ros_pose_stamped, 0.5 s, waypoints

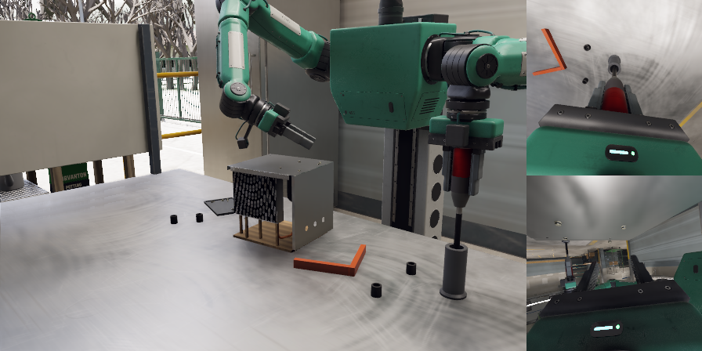R 508 86 242, -51 70 -50, -79 -61 -4, 60. L 543 487 211, 1 0 -100, -8 100 0, 34. Camera 1343 864 438, -64 -73 -24, -75 67 -3
right_pose: {position: {x: 0.5079, y: 0.0861, z: 0.2420}, orientation: {x: -0.782, y: 0.371, z: 0.442, w: 0.237}}
right_gripper: {position: 0.0601}
left_pose: {position: {x: 0.5434, y: 0.4874, z: 0.2107}, orientation: {x: -0.041, y: 0.999, z: 0.000, w: 0.004}}
left_gripper: {position: 0.0341}

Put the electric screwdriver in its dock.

right_pose: {position: {x: 0.5076, y: 0.0862, z: 0.2420}, orientation: {x: -0.781, y: 0.372, z: 0.441, w: 0.241}}
left_pose: {position: {x: 0.5405, y: 0.4872, z: 0.1447}, orientation: {x: -0.046, y: 0.999, z: -0.003, w: 0.006}}
left_gripper: {position: 0.0241}
